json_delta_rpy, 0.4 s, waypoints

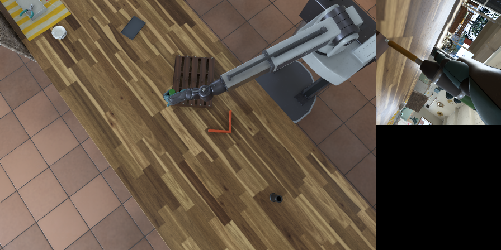R 840 -323 173, 18 -95 -26, 97 22 -11, 0, tips 65 96 78, 21 43 87, 5 34 82, -11 34 77, -28 41 73. Base. Camera 1005 122 1434, -11 -17 -98, -79 61 -2

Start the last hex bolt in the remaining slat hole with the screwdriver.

{"arm": {"position": {"x": -0.4, "y": 0.2, "z": 0.2}, "rotation": {"roll": -0.2, "pitch": 0.2, "yaw": -0.4}, "grip": 0.01, "thumb": {"thumb_x": -0.4, "thumb_y": -0.8, "thumb_z": 1.3}, "index": {"index_x": 0.2, "index_y": -1.2, "index_z": -5.5}, "middle": {"middle_x": 0.2, "middle_y": -0.3, "middle_z": -7.8}, "ring": {"ring_x": -0.1, "ring_y": 0.1, "ring_z": -5.6}, "little": {"little_x": 0.4, "little_y": -0.6, "little_z": -1.5}}, "base": {"forward": -0.1, "left": 0.5, "turn_left": 0.0}}
